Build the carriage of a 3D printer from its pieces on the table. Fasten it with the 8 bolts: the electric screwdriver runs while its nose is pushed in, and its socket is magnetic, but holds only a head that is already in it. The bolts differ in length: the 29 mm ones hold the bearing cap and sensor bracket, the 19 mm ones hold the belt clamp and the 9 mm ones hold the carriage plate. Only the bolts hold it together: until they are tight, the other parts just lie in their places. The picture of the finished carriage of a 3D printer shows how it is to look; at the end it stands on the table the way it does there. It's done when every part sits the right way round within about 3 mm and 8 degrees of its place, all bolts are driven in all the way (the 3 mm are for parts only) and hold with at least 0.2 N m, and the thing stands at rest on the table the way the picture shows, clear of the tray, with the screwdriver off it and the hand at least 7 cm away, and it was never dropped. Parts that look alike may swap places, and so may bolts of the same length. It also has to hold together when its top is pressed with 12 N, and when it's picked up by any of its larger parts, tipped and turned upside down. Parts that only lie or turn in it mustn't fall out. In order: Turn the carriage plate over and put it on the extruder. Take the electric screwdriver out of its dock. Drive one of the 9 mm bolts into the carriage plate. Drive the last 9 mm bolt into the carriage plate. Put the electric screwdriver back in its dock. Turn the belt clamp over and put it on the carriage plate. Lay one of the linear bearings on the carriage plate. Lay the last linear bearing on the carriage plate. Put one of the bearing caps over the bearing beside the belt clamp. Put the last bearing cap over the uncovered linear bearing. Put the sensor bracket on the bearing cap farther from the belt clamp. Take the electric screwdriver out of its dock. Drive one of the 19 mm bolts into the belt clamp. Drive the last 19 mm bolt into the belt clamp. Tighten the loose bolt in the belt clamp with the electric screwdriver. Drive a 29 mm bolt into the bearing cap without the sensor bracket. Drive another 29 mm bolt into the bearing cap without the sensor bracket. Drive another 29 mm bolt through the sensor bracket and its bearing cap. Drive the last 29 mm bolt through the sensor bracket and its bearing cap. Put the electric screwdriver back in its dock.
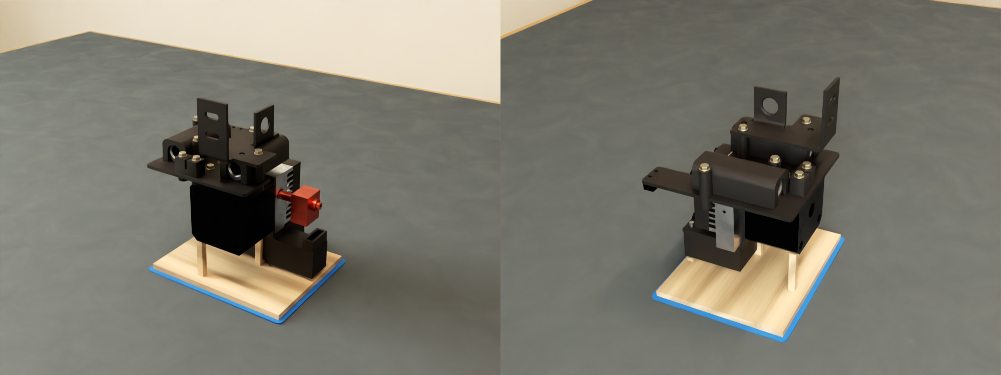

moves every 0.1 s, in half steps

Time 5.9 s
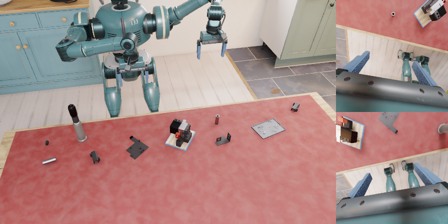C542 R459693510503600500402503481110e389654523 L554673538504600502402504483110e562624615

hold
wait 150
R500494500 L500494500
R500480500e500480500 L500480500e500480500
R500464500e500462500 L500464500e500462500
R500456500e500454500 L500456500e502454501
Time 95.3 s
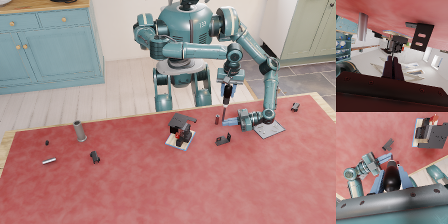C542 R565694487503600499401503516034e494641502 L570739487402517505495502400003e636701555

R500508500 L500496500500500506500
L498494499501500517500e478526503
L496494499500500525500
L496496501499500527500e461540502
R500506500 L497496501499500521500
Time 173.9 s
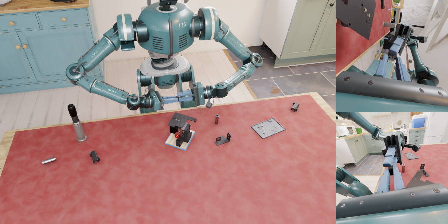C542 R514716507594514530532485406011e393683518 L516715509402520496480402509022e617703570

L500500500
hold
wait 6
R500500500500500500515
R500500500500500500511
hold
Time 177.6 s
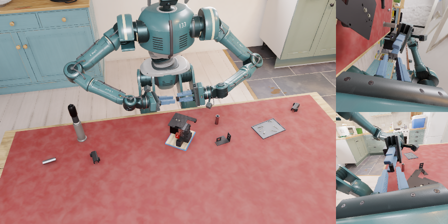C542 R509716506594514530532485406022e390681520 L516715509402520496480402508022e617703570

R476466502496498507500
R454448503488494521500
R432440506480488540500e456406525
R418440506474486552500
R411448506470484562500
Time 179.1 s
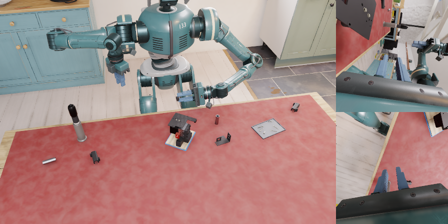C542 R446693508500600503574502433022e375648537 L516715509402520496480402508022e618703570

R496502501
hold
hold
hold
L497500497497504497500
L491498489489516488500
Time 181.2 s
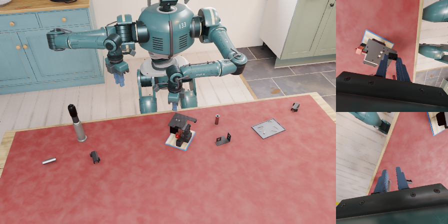C542 R445693508499600504574503433022e375648537 L507716495508600504521494598022e578669514

L502510475465550465500
L501518479472540471500
L500528487484522484500
L499532496495508496500
L500520500
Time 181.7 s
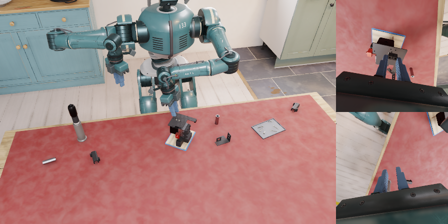C542 R445693508499600504574503433022e375648537 L507723493524596484544504590022e570666512

hold
hold
hold
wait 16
L500504500
L500508500
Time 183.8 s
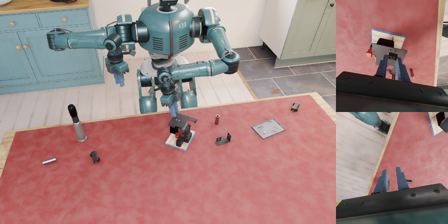C542 R445693508499600503574503433022e375648537 L507723493523596484544504590022e570666512

L500510500
L500510500
L500510500
L500510500498498499500
L500510500
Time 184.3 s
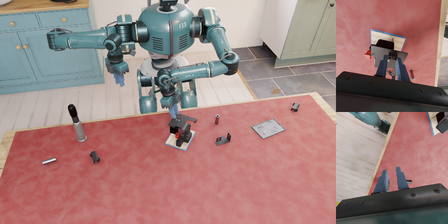C542 R445693508499600503574503433022e375648537 L507726493524596483543505590022e570668512

L499510502500500500500
L500508500
L500506500
L500504500
L500504500
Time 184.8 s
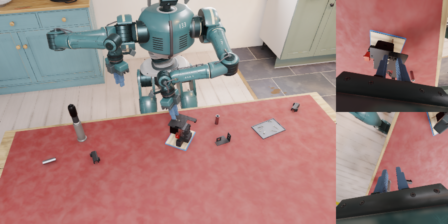C542 R445693508499600503574503433022e375648537 L507728493523596484543505590022e570669512

L500504500
L500506500
L500500500
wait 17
L500500500500500500515
L500500500500500500508
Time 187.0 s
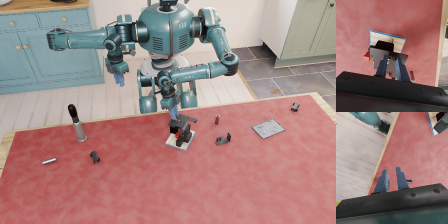C542 R445693508499600503574503433022e375648537 L507728493523596484543505590026e570669512

hold
hold
L500498500
L497488501
L495478502500500500504
L493476502
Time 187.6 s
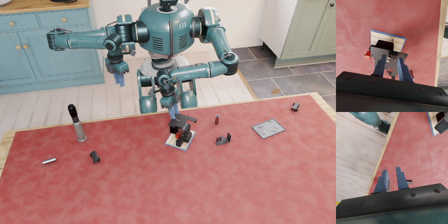C542 R445693508499600503574503433022e375648537 L506725493523596484543505590030e570668512

L495480502
L497488501
hold
hold
hold
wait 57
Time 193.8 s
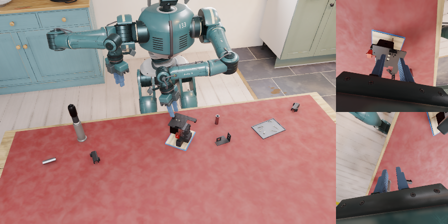C542 R445693508499600503574503433022e375648537 L505723494523596484543505590034e569666512

L509490503502496501500
L523474506504490501500e525482502
L543462510513474505505e540466505
L559462518525452507500e556460511
Re500504500 L564468522531438508500
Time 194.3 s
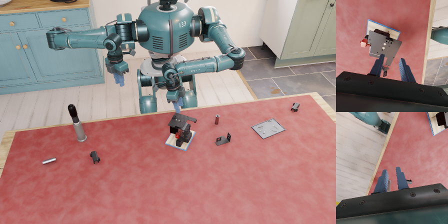C542 R445693508499600503574503433022e375647537 L514716495522597498525497597039e577660513

L560480523533432507500e561504519
L554488521537432504500e555496519
Re500500500 L550490519537432504500e552490520
L549494519537432502500
L547496518538432500500
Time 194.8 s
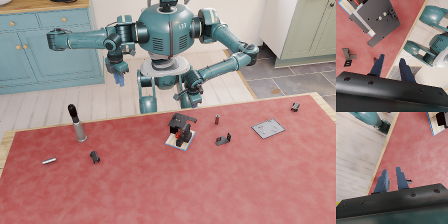C542 R445693508499600503574503433022e375648537 L529712498505592539465465587039e593660519

L545502517539432498505
L543502517539434498500e550520532
L542504514537436496503
L542506512540436495500
L540508512540436495500
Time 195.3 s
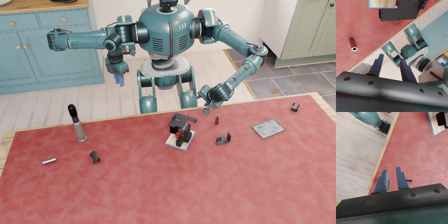C542 R445693508499600503574503433022e375649537 L543714501474573564424444533042e606667528

L541512510542436493500
L542514508542438493503e540516543
L542516506544438494500
L542520506544438494500
L542526506544438494500
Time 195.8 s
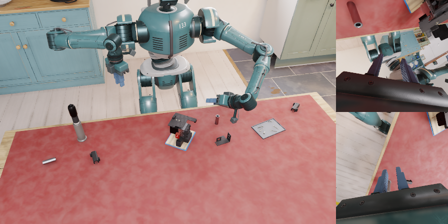C542 R445693508499600504574503433022e375648537 L556719503439549562422450462045e617672541

L544528502544440494500
L544532500546440495500e529512550
L546542501547440497504
L549552500545442498500e521540562
L551566500543446498500e512558563
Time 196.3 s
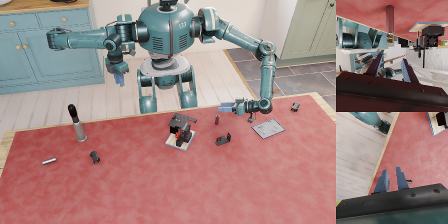C542 R445693508499600504574503433022e375648537 L570731505411529536458481411049e625679556

L550578502539452498500e501560553
L540576501525464500500e491552533
L527562503513482500500
L514540503504494499500e487530502
hold
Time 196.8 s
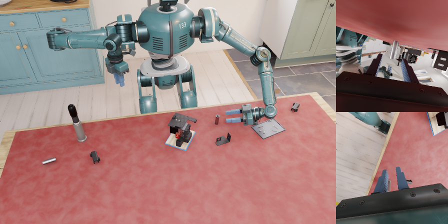C542 R445693508499600504574503433022e375648537 L580748507404524517483502401049e623691563

L500504500500500500500
hold
hold
hold
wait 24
L500500500500500500492
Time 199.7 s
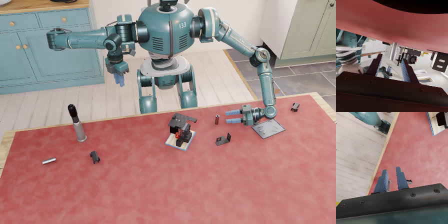C542 R445693508499600503574503433022e375648537 L580748507404524517483502401049e623692563

L491500495500510500500
L478498490500524500486
L468500489500536500500
L466502495500540500500
L470504502500528500500
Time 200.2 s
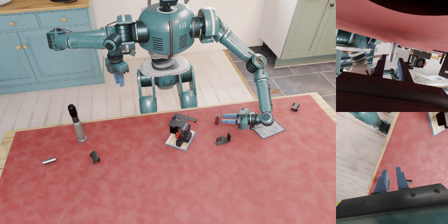C542 R445693508499600503574503433022e375648537 L574748504411523538461501408030e615695551

L473508510
L476508513501502498500
L480506510
L487504506500500500500
L495502502500500500470
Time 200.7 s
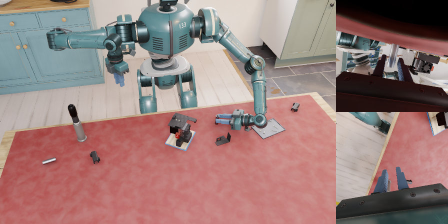C542 R445693508499600503574503433022e375648537 L568750506413524543457502410030e614696551

hold
hold
hold
hold
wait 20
L500490500
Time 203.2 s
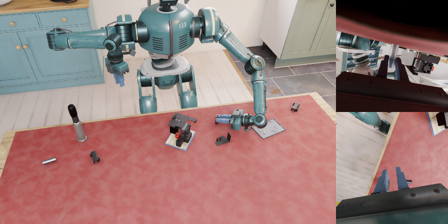C542 R445693508499600503574503433022e375648537 L568750506413524543457502410018e614696551

L500470500
L498450499499500497500
L494436498498500495500
L480428495493500485500e535452516
L457430490484500467500
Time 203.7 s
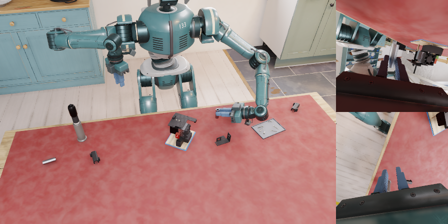C542 R446693508499600504574503433022e375648537 L566736506415531542457502410018e621688555

L437436487479502451500
L425446483474502440500
L422456480471500437500
L419460477468500434500
L415466475467500430500
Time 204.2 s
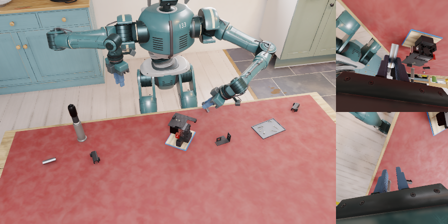C542 R446693508499600504574503433022e375648537 L547720501446579529457504410018e621673546

L415470475468500428500e417430385
L419478477468500428500
L421486477468500428500
L429500480470500435500
L441522482476500447500
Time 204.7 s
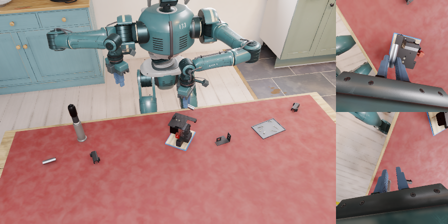C542 R445693508499600503574503433022e375648537 L523714496509600502459505409018e589656517

L460540486484500467500
L481544494493500485500
L496534499
L500516500
hold
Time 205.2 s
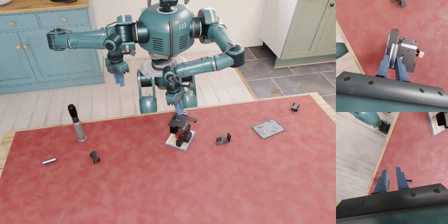C542 R446693508499600503574503433022e375648537 L518722494524597494460505409018e575658513

hold
L499500502
hold
hold
L500500500
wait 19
L500502500
L500508500
L500510500
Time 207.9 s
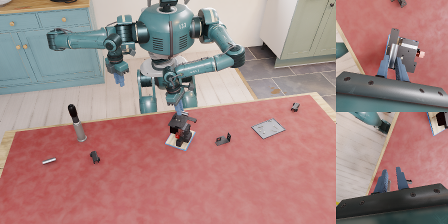C542 R445693508499600503574503433022e375648537 L518723494524597495460505409018e576659513

L498510499
L498510499497502501500
L500510500
L502508501
L500508500
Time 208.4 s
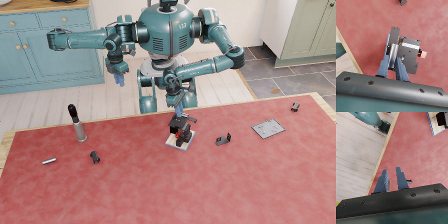C542 R445693508499600503574503433022e375648537 L518726494523597493459504409018e576660513

L501508498
L500506500
L500504500
L500504500
L500504500
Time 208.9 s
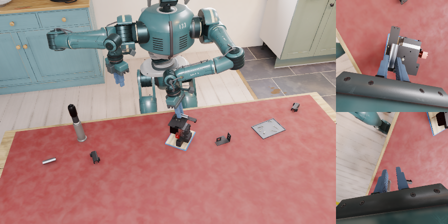C542 R445693508499600503574503433022e375648537 L518727494524597493459504409018e575661513

L500500500
hold
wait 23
L500500500500500500515
hold
hold
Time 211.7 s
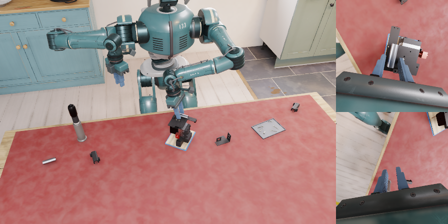C542 R445693508499600503574503433022e375648537 L518727494524597493459504409033e575661513

L500500500500500500489
hold
hold
L500500500500500500503
hold
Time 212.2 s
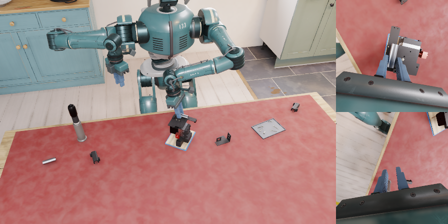C542 R445693508499600503574503433022e375648537 L518727494524597493459504409024e575661513

hold
hold
L500498500
L497488501
L493474502
L490468503
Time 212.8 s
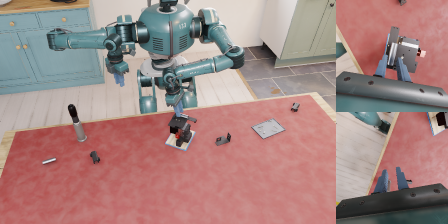C542 R445693508499600503574503433022e375648537 L517723494524597493459504409024e575660513

L492468504
L495480502
hold
L500500500
hold
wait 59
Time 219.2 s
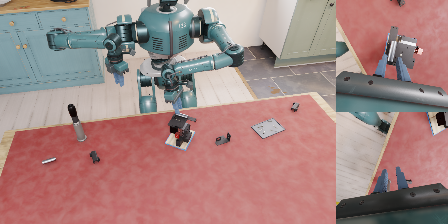C542 R445693508499600503574503433022e375648537 L516720495524597493459504409024e575658512

L511488506500502500500
L527470513502504501500
L547456524503508503500
L565450533503512503500
L576452539505516504500e586468538
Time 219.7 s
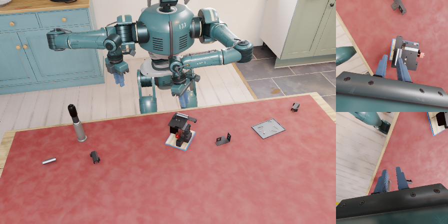C542 R445693508499600504574503433022e375648537 L525712499521597493454504412024e586653516

L579454540505518504500
L581454540507518504500
L583458543507518504500
L582460545507520504500
L584462546507522504500
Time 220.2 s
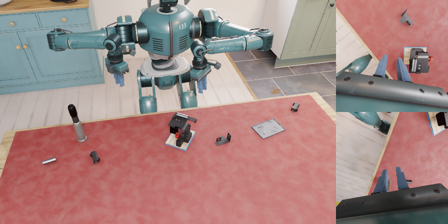C542 R445693508499600503574503433022e375649537 L547700510515599495439505421024e611648532

L586464546507522504500
L586468546507520504500
L586470544507520504500e567502614
L588472545509522505500
L588476545509522505500
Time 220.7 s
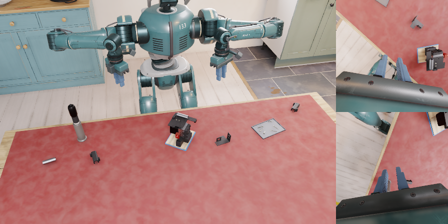C542 R445693508499600504574503433022e375649537 L570691522509600498424506435024e630649562

L590478546507520504500
L589480547507520504500
L589484549507520504500
L589492547507518504500
L590500546505518504500
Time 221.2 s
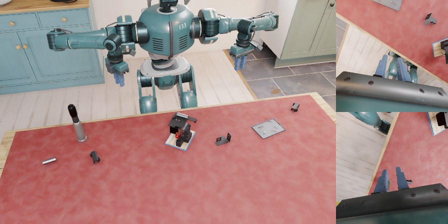C542 R445693508499600504574503433022e375649537 L593687534504600502413504451024e635656595

L576510539504512501500
L554516527504506501500
L527514513
hold
hold
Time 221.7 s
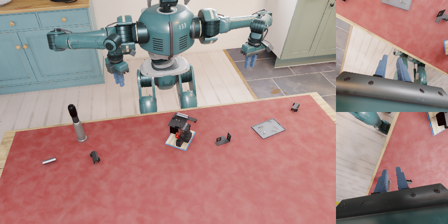C542 R445693508499600504574503433022e375649537 L605690540502600504410504457024e633659609

hold
hold
B500499500
B500495500
B500487500
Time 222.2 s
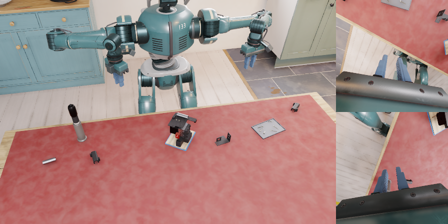C542 R444693508499600503574503433022e374649537 L604690540503600504410504457024e632659609

B500480500
B500473500
B500470500
B500469500
B500469500
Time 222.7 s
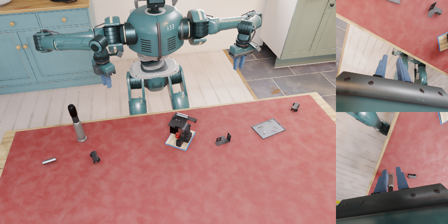C542 R429693505499600503574503433022e360649534 L589690538503600504410504457024e618659606

B500473500
B500477500
B500484500
B500492500
hold
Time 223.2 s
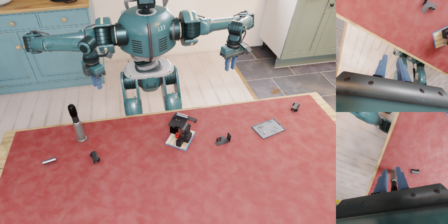C542 R420693504499600504574503433022e350649533 L580690536503600504410504457024e608659604

L502502501500502500500
hold
hold
hold
hold
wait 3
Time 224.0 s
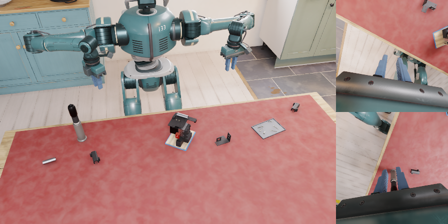C542 R421693504499600503574503433022e350649533 L580690536503600504410504457024e608659604

hold
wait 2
R492488493
R479474480500502500503
R462468462501504498500
R444470441500508500505
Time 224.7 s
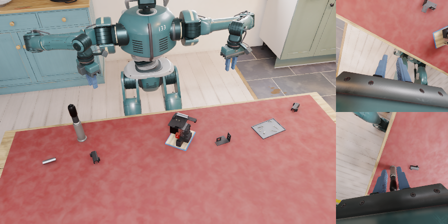C542 R415688498500600504573503432029e349649535 L580690536503600504410504457024e608659604

R434482429500512500500
R431500424499514502504
R431518424499516502500
R432530426499516502504
R437542430499516502500
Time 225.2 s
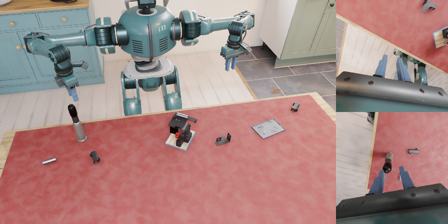C542 R396691478500600504563503422037e348652536 L580690536503600504410504457024e608659604

R439552431499516502504
R442560434497514501500
R445564439497514501503
R450570443497512501500e508502482
R454576444497512501503
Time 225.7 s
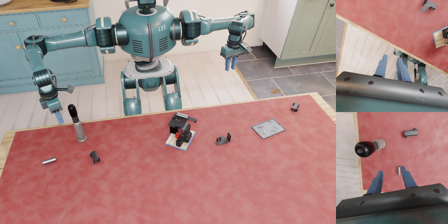C542 R381707461500600504552503415047e350653532 L580690536503600504410504457024e608659604

R456580449497512501500
R461584455500510500500
R464588458500508500500
R467594461497506501500
R472596469497506501500
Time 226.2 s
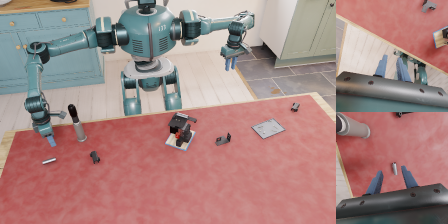C542 R371731450501600504545503411047e354657524 L580690536503600504410504457024e608659604

R479596476497504501505e522522465
R487582483
R491562489
R495538496500500500497
hold
